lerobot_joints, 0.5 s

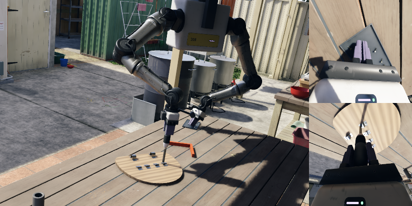R joints 50 54 -86 94 64 -65 -33, 452 -331 187, -1 0 -100, 98 -20 -1, 31. L joints 8 35 -110 100 -20 -41 -145, 0 80 22, 6 -45 -89, -99 -12 0, 2. Torso joints 570. Base. Camera 1803 -1072 801, -86 41 -30, 39 91 13
{"right_j1.pos": 50.4, "right_j2.pos": 53.7, "right_j3.pos": -85.8, "right_j4.pos": 94.0, "right_j5.pos": 63.6, "right_j6.pos": -65.1, "right_j7.pos": -33.2, "right_grip.pos": 33, "left_j1.pos": 8.3, "left_j2.pos": 34.9, "left_j3.pos": -109.7, "left_j4.pos": 100.0, "left_j5.pos": -20.4, "left_j6.pos": -40.7, "left_j7.pos": -144.8, "left_grip.pos": 2, "t1.pos": 569.6, "forward.pos": 0.0, "left.pos": 0.0, "turn_left.pos": 0.0}

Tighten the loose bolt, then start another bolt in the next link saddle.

{"right_j1.pos": 50.0, "right_j2.pos": 53.6, "right_j3.pos": -85.9, "right_j4.pos": 93.9, "right_j5.pos": 62.9, "right_j6.pos": -64.5, "right_j7.pos": -32.9, "right_grip.pos": 0, "left_j1.pos": 8.3, "left_j2.pos": 34.8, "left_j3.pos": -109.6, "left_j4.pos": 99.8, "left_j5.pos": -20.5, "left_j6.pos": -40.6, "left_j7.pos": -144.7, "left_grip.pos": 3, "t1.pos": 569.1, "forward.pos": 0.1, "left.pos": -0.2, "turn_left.pos": 0.0}
